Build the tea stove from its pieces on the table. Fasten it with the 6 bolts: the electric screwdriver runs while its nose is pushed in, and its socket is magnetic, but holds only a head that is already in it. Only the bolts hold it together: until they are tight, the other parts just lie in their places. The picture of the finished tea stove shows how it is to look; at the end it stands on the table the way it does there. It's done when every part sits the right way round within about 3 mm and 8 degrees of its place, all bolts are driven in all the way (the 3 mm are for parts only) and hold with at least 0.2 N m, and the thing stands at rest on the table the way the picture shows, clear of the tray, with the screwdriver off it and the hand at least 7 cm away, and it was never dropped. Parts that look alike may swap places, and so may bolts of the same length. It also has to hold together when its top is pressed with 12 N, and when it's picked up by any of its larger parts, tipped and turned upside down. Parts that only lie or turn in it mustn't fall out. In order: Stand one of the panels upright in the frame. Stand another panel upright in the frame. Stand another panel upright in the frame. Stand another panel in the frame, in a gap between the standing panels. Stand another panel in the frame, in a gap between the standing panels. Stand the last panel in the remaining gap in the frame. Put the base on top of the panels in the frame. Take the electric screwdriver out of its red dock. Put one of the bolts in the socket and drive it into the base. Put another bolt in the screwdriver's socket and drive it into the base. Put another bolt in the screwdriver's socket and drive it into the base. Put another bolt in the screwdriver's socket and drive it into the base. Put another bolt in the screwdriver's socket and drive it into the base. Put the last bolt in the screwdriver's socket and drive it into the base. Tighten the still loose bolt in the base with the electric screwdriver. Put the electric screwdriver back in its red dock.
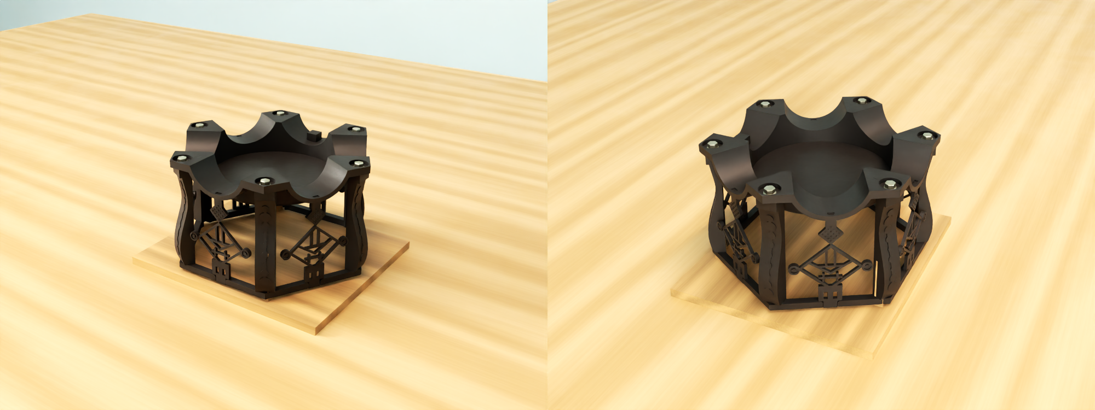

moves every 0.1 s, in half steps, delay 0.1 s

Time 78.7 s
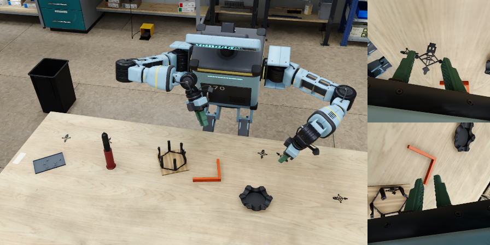C539 R519775586532585459554448434020e427728630 L606807567466589530445508417047e676755608

L395474515512510519500
L397474514513510517500
L398472512511510517500
L397472514511510518500e440510453
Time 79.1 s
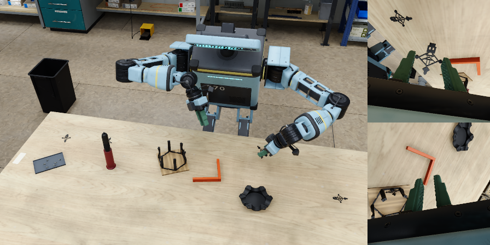C539 R519774586533585458553447433020e427728630 L583801571458581541438508422047e666757597

L397474514511510518500
L397474514511510517500
L397472516511510517500
L398470518511510517500
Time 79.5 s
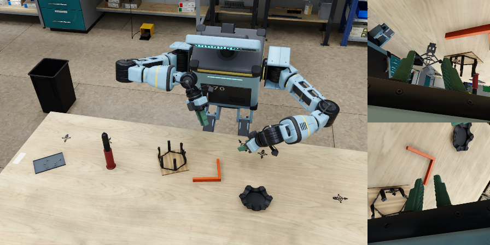C539 R519774586533585459553447434020e427728630 L560795574452571552431506428047e651760587

L398470520512508519500e424510470
L400472518511508518500
L405476515509508516500
L414478513509508514500
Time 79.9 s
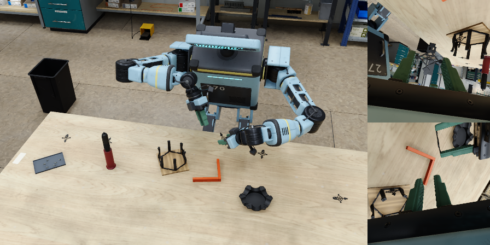C539 R519774585532585458553447434020e427728630 L538788578448560561425503434047e634763580

L437482510508506512500
L462490506505504507500
L483496503
L494498501
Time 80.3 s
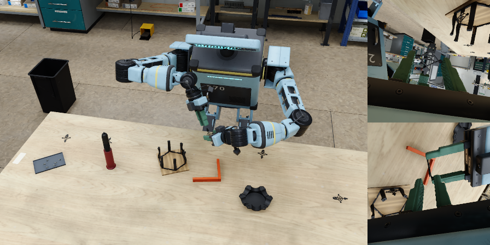C539 R519775586533585459553447434020e427728630 L523785581447552567422500438047e621765578

hold
hold
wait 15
R500502498
R501506496
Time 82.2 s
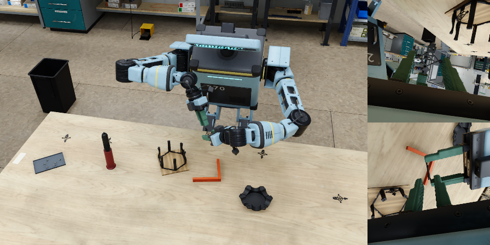C539 R519774586533585459553447434020e427728630 L522784581447552567422500438047e620765578

R503512495
R506520491
R507526487
R507528487502502500500
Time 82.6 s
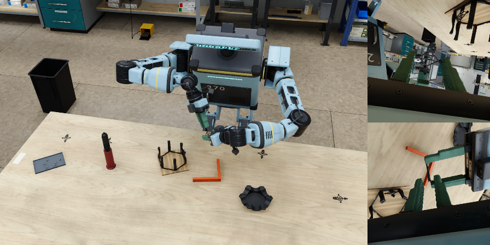C539 R520777584533585459553447434020e428729629 L522784581447552567422500438047e620765578

R506522489
R506512493
R503506496
hold
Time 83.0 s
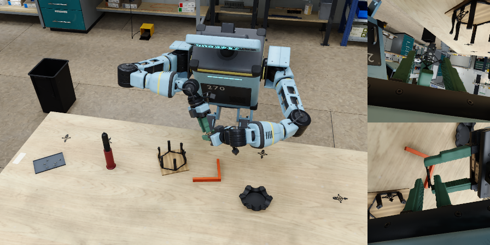C539 R521782582532585459552448433020e429732626 L522784581447552567422500438047e620765578

R500502500
R500500500500500498480
hold
R500500500500500500500
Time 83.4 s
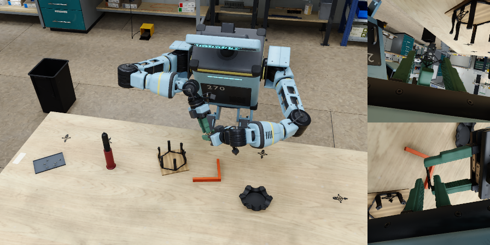C539 R521782582533585459552448433012e429732626 L522784581447552567422500438047e620765578

hold
hold
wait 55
L500500500500500500515
L500500500500500500512
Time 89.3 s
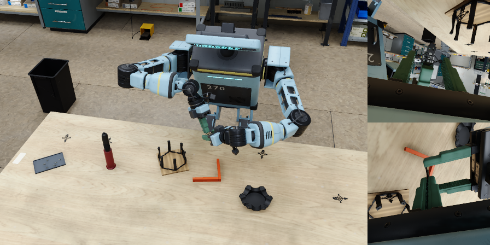C539 R521782582533585459552448433002e429732626 L522785581447552567422500438047e620765578

hold
hold
hold
L505498497
L508494489
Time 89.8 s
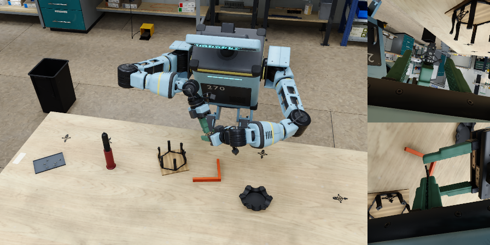C539 R521782582533585459552448433002e429732626 L522784581447552567422500438059e620765578

L517486479
L528482471500498500506
R498500500 L546488466499496494500
R496502497502502500500 L564498466496494489497e542476503
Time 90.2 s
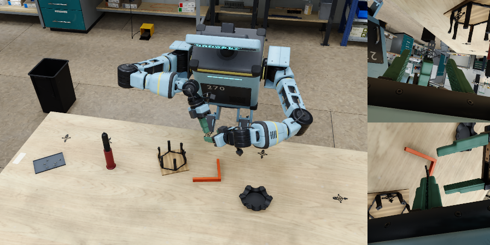C539 R521782582533585459552448433002e429732626 L527782576446552566422500437065e622764578

R485506493506510501500 L583510466493492484500
R468512487512520502500 L594522468492490480500
R443518478520530504500 L597528467492490478500
R422524472527542506500 L595528464492490478500
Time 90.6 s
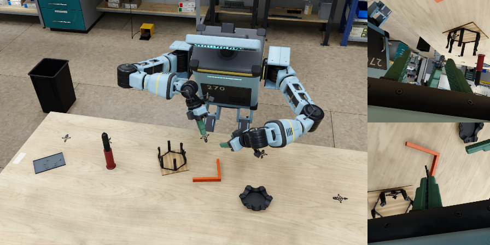C539 R516784580527588462545453424002e429733627 L546785568449562560427507432062e634760580

R410526469531548506500e490498510 L593528464492488478500
R408528469531550508500 L595530464492488478500
R408530469531550508500 L599528463490488478500
R409534475533550507500 L601530464492490478500
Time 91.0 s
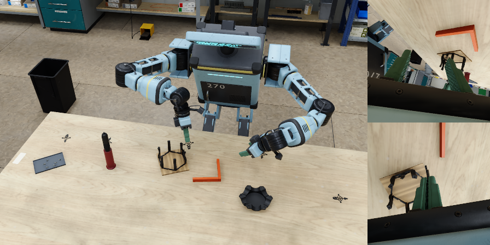C539 R496790573512597477515475404002e426733629 L567791560456573551435513425062e646755584

R413528476529548508500 L600520461490490478500
R421532478525542507500e503506495 L597522465490488478500
R442540482519532506500 L599526467490488478500
R466546489511520504500 L602528472492488480500
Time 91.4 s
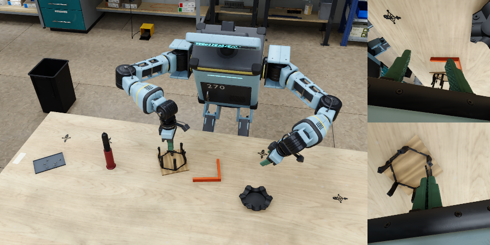C539 R478797568503600496482496402002e426736629 L589797552464583542445518418062e655754589

R485550495505510503500 L600526471489486482500
R496556499502504500500 L596530471488486481500e536490524
R502554500e504520493 L594530468487484483500
R502548498 L594526468487484483500
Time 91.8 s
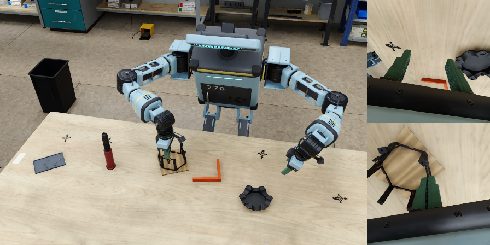C539 R475809567501600500475501403002e427741627 L610803545472591532457518412062e663753594

R503530495 L597522467487484483500
R500524500 L597526465487484483500
R500510500 L597524463485486483500
L595524464487486483500
